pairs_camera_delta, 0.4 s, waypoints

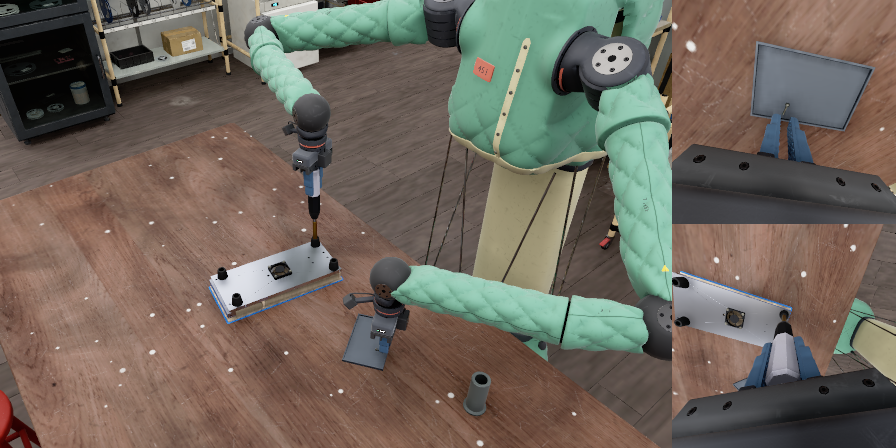R -57 -94 1456, 0 78 62, 51 -53 68, 29. L 112 274 1308, 0 78 62, 32 -59 74, 12. Base. Camera 1061, 0 -78 -62

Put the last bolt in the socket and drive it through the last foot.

R: position x=+0 y=+1 z=+1 rotation rx=+0.1 ry=-0.1 rz=-0.2 grip=-10 | L: position x=+0 y=+0 z=+0 rotation rx=+0.2 ry=+0.0 rz=+0.1 | base forward=+0 left=+0 turn_left=+0.0
